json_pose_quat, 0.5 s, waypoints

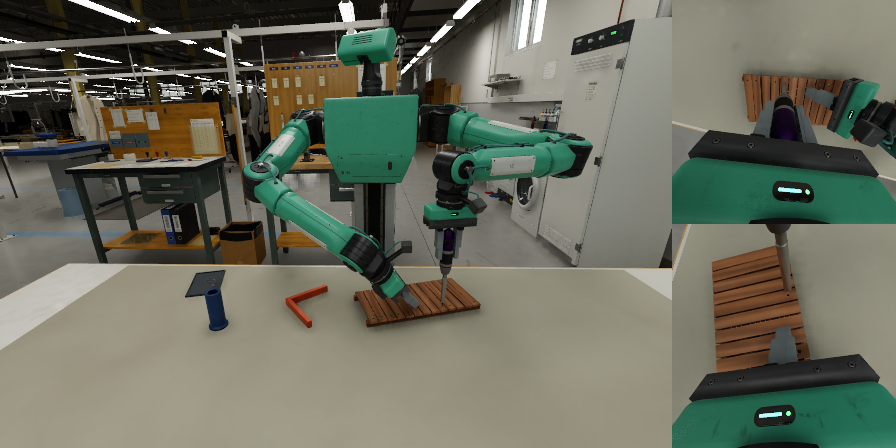R 570 156 37, -24 63 -74, 93 36 0, 0. L 560 229 175, 0 0 -100, 28 -96 0, 29. Base. Camera 1316 118 515, -92 -20 -33, -19 98 -4
{"right": {"position": [0.570, 0.156, 0.037], "rotation": [0.295, -0.528, -0.769, -0.206], "gripper": 0.000}, "left": {"position": [0.560, 0.229, 0.175], "rotation": [0.001, -0.990, -0.143, 0.000], "gripper": 0.029}, "base": [0.000, 0.000, 0.000]}

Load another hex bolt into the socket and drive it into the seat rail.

{"right": {"position": [0.570, 0.156, 0.033], "rotation": [0.293, -0.528, -0.770, -0.206], "gripper": 0.003}, "left": {"position": [0.560, 0.229, 0.171], "rotation": [0.001, -0.990, -0.139, -0.001], "gripper": 0.000}}
